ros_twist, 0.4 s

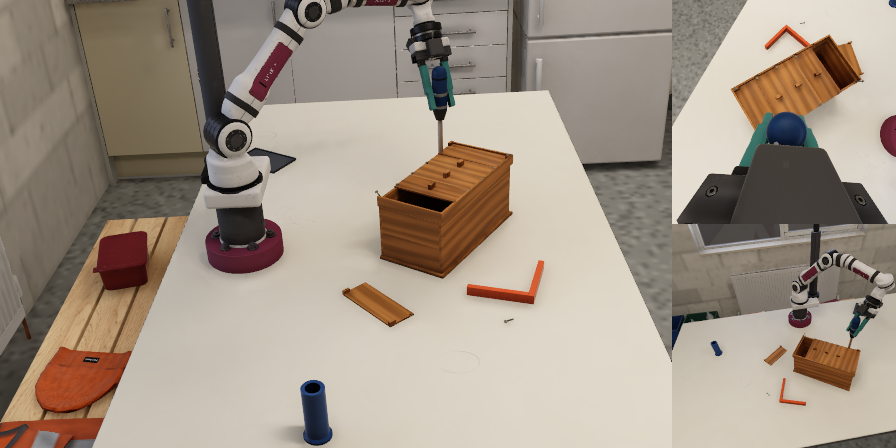R 447 155 273, 17 -47 -87, -94 -34 0, 33. Camera 363 -1603 975, -8 87 -49, 100 5 -8

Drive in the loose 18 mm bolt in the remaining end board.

twist: {linear: {x: 0.000, y: -0.002, z: -0.002}, angular: {x: 0.00, y: 0.00, z: 0.00}}
gripper: {position: 0.000}
